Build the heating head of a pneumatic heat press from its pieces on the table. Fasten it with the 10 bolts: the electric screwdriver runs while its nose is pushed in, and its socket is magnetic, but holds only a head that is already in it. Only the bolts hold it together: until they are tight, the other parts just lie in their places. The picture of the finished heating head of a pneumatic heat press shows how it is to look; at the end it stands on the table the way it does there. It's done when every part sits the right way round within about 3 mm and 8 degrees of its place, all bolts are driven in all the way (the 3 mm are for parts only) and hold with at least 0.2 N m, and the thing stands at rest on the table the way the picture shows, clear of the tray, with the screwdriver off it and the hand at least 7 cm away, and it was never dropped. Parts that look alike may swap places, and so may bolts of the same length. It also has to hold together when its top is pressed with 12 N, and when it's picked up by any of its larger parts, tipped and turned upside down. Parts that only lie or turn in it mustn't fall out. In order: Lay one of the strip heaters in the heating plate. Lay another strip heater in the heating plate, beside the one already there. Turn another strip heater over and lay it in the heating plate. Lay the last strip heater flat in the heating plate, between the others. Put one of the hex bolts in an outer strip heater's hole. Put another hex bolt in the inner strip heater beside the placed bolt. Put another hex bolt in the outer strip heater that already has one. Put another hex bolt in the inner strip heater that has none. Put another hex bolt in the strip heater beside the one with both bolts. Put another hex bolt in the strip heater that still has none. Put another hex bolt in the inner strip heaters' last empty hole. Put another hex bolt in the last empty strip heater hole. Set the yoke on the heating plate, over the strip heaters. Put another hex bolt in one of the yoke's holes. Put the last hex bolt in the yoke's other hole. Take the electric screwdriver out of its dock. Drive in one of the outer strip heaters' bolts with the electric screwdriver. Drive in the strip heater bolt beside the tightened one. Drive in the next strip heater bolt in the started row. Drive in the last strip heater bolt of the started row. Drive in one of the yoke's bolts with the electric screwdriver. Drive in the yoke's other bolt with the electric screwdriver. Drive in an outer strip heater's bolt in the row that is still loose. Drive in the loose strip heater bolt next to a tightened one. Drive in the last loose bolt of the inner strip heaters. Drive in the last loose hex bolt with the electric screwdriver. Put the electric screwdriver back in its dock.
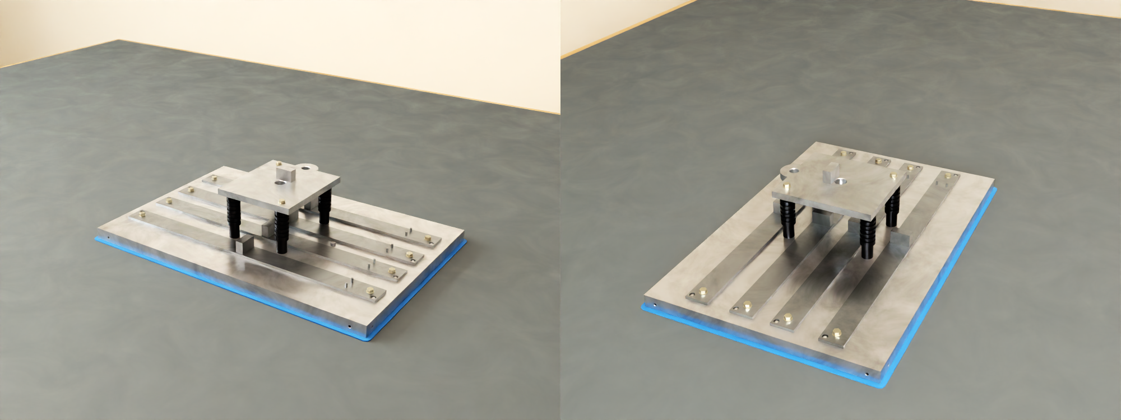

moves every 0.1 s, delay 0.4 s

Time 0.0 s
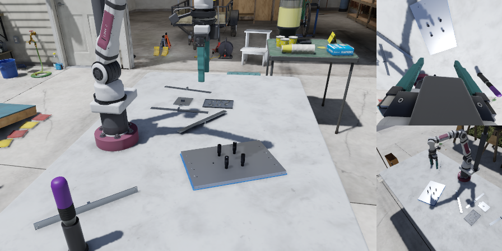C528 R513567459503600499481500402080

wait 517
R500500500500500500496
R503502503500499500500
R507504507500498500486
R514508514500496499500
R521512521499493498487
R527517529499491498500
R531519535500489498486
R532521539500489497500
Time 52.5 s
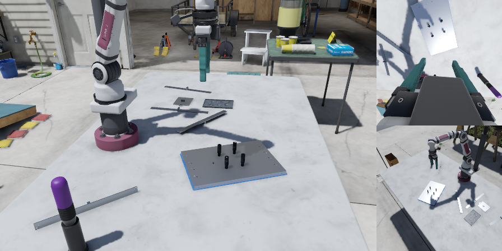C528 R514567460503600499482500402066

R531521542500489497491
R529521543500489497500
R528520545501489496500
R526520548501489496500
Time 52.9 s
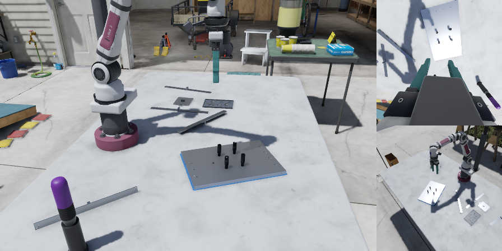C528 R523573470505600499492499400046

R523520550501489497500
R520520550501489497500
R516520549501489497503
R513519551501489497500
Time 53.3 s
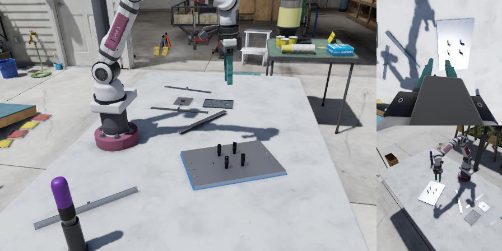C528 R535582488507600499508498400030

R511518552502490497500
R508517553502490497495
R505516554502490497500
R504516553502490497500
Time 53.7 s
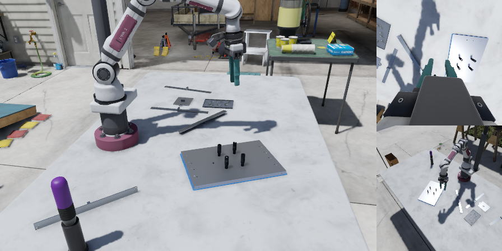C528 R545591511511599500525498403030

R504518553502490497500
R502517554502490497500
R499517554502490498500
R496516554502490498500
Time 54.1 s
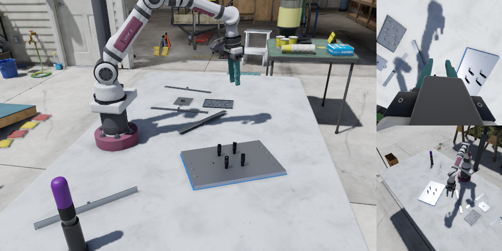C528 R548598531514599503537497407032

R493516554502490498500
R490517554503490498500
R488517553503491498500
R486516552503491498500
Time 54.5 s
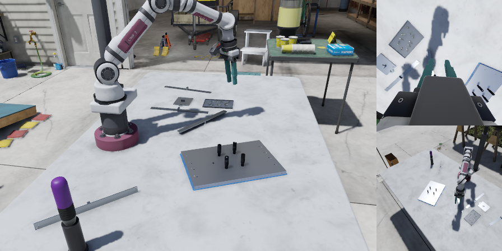C528 R549606556516598507552497414028

R484515552503490498500
R482514551503491499500
R479515551502491499500
R476515550502491499500
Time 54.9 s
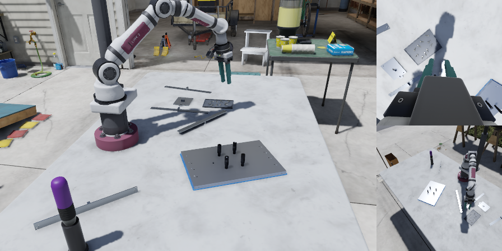C528 R544613578517598511563498422028

R474515550503491499500
R473515548503491499500
R472515547503491499500
R469515546503491499500
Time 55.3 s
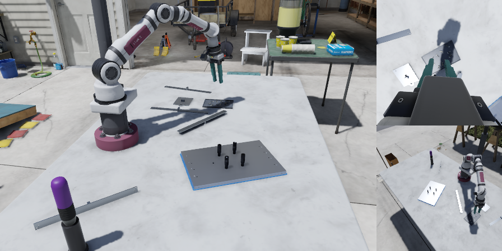C528 R536619600517597515572498431028

R466516545503491499500
R464516543503491499500
R463516541503491499500
R465515536503492500500
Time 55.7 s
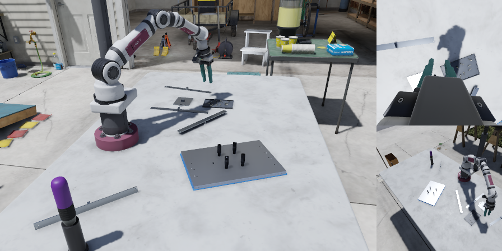C528 R526625618516597519580498440028

R468512531502493500500
R475508524502495500500
R483505517502496500500
R491503509
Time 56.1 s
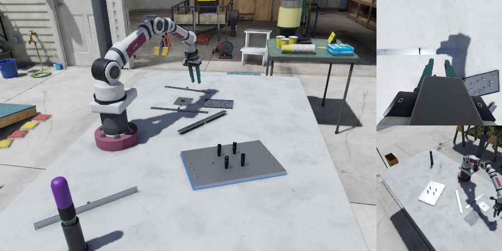C528 R510632638515596524587499451028

hold
hold
R500499500
hold
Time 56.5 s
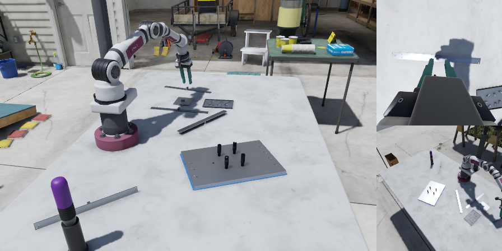C528 R499636648513595527591499458028

R500500500
hold
hold
hold
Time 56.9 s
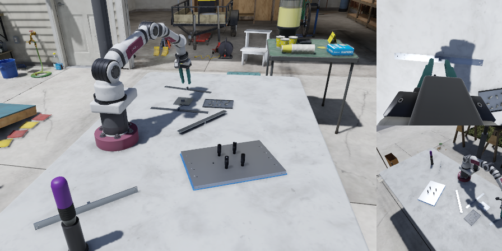C528 R498636649513595528591500459028

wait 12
R500500500500500500503
R500501500
R500503500500500500495
R501507500
R501510500500500500491
R501512499
R501512500
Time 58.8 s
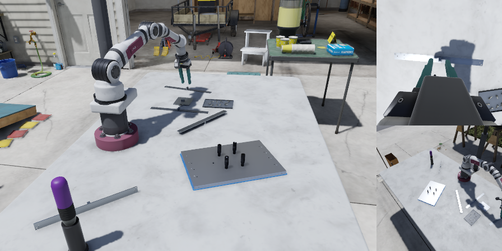C528 R498637649513595528591500459031

R501511500
R501509500
R500506500
R500503501
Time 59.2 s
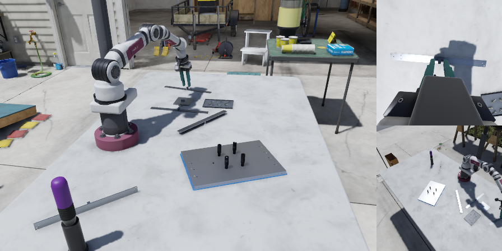C528 R498640649513595528591500459022

hold
hold
R500500500500500500478
hold
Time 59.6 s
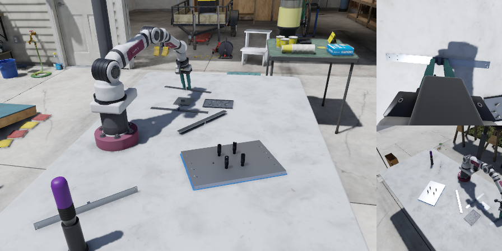C528 R499644649513595528591500459022

hold
hold
hold
hold
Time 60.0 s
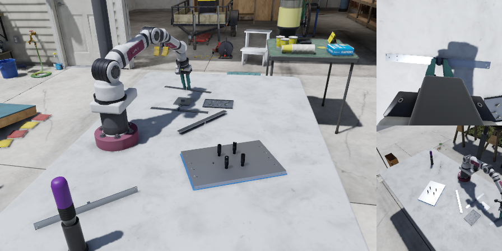C528 R498644649513595528591500459018

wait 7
R500498500
R501494500
R504489497499499500500
R509486492
R518484485499498499500
R526485477498497499500
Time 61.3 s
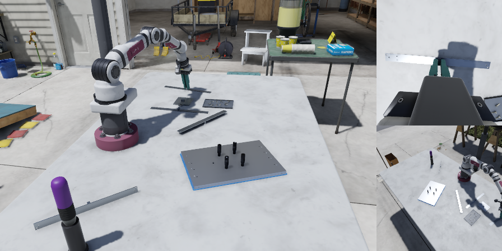C528 R498644649513595528591500459007

R532487470497497500500
R536489466496497500500
R537491463496496500500
R537491461496496500500
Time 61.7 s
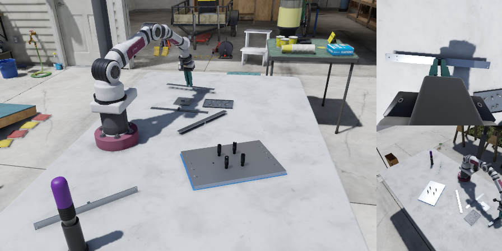C528 R503639646513595527592499461007

R535492458496496500500
R534492457497496500500
R532493456497496500500
R529493455497496500500
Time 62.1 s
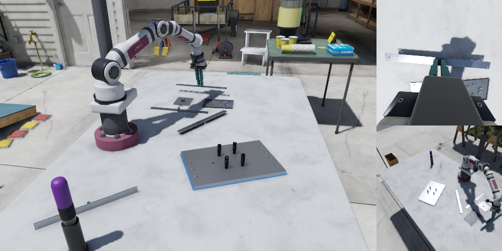C528 R517634633511596524594497466007

R527493454497496501500
R524493452497496501500
R523493451497496501500
R523493450497495501500
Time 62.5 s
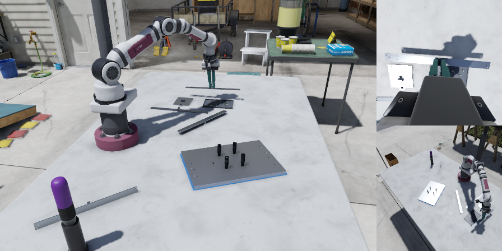C528 R532631615510597521596497472007

R521493450498495501500
R519492449498496501500
R517493449498496501500
R515496449499495502500
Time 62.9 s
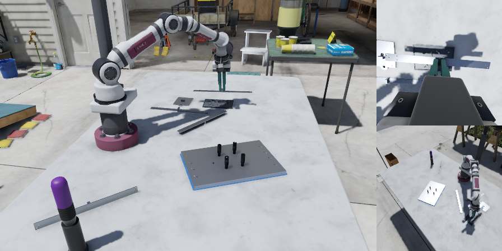C528 R543628593507598518598497479007

R513496448499495502500
R510495446499495502500
R507495445500495501500
R504495445500495501500
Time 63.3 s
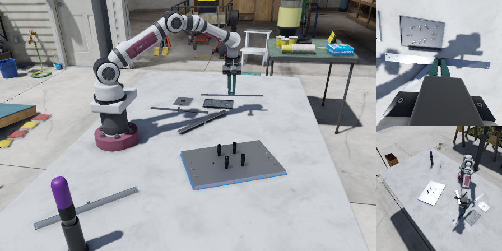C528 R551625575504598517599498485007

R502496445500495502500
R501496446500495502500
R498497446500495501500
R494497446501495501500
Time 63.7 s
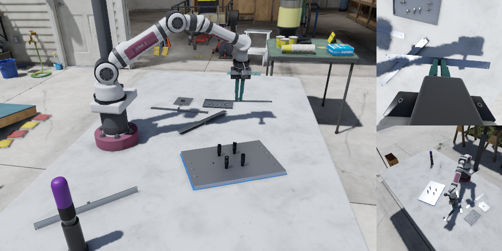C528 R555624553501598517600500492007

R492498446501495501500
R491498447502495501500
R489499448502495501500
R486499449502495501500
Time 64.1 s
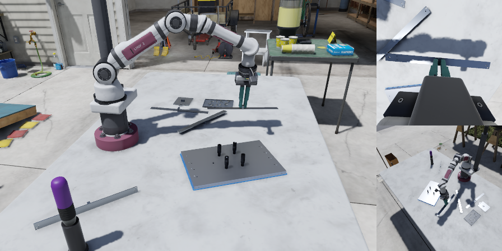C528 R555622527498598519600502501007

R483500449502495501500
R481500450503495500500
R479501451503495500500
R477501453503495500500
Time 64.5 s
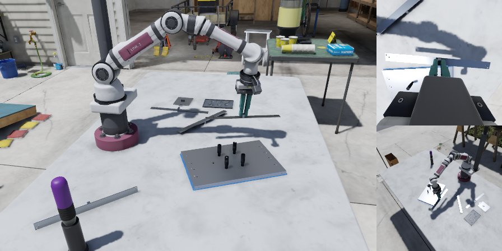C528 R551621505495597522600503509007

R477502457503495500500
R478504462503496499500
R481507471502497499500
R487509481501498500500
